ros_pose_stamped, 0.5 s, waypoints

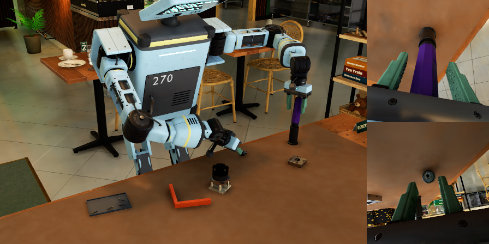R 338 168 48, -19 69 -70, -97 -26 0, 32. L 351 490 174, -1 3 -100, -97 -26 0, 59. Camera 1559 -826 870, -78 47 -40, 52 86 -1
right_pose: {position: {x: 0.3379, y: 0.1680, z: 0.0482}, orientation: {x: -0.732, y: 0.559, z: 0.309, w: 0.238}}
right_gripper: {position: 0.0323}
left_pose: {position: {x: 0.3510, y: 0.4897, z: 0.1742}, orientation: {x: -0.792, y: 0.610, z: 0.013, w: 0.011}}
left_gripper: {position: 0.0595}

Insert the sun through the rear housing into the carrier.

right_pose: {position: {x: 0.3297, y: 0.1965, z: 0.0221}, orientation: {x: -0.728, y: 0.563, z: 0.311, w: 0.237}}
left_pose: {position: {x: 0.3509, y: 0.4897, z: 0.1742}, orientation: {x: -0.792, y: 0.610, z: 0.012, w: 0.010}}
